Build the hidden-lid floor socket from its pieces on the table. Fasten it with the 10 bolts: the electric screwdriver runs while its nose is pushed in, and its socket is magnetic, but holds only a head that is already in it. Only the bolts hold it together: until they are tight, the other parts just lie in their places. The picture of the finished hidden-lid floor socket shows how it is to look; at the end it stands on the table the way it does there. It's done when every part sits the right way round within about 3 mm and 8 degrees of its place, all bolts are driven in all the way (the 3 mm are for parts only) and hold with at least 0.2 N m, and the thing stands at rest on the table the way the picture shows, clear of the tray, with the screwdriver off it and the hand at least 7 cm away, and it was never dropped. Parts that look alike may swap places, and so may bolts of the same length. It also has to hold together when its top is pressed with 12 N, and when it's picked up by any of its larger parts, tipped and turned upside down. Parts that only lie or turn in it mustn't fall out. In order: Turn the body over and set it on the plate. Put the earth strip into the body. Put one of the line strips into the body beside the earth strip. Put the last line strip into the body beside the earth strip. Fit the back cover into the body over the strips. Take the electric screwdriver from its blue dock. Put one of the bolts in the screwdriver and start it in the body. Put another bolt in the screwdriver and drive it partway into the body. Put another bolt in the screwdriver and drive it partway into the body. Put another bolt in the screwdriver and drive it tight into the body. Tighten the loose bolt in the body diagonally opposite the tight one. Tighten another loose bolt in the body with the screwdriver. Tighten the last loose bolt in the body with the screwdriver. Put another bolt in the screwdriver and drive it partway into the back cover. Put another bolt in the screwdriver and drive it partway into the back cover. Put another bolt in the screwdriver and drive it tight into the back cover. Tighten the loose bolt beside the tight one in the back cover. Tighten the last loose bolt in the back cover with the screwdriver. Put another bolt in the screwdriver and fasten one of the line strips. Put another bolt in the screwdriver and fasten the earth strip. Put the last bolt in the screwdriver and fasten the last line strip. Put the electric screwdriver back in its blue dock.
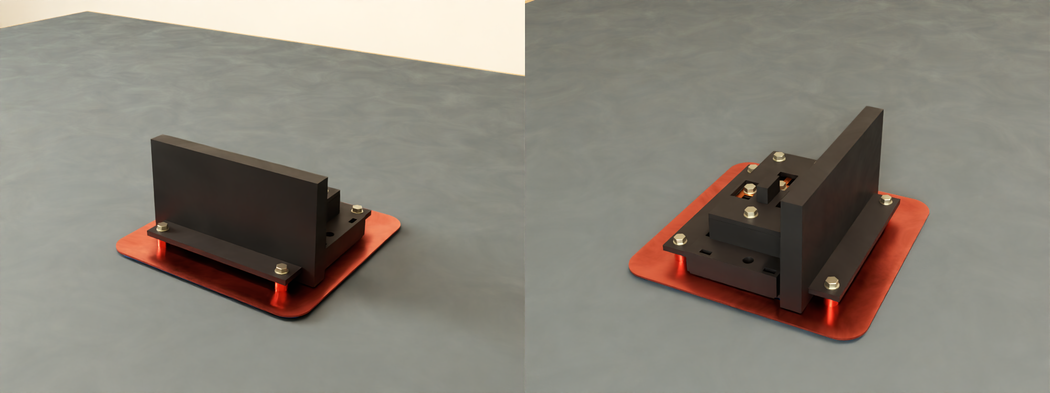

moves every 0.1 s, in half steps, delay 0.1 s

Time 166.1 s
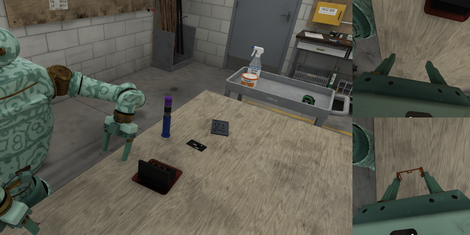C531 R410667374516594529596492472064e339637332 L457651436482593467587500450080e463634519

R537458594523518494500 L426466445484502510500e500510451
R539458593523518494500 L426466447482502509500
R535460588521516495500 L434466451484502508500
R531464581520514497500e550510524 L444470459486502508500
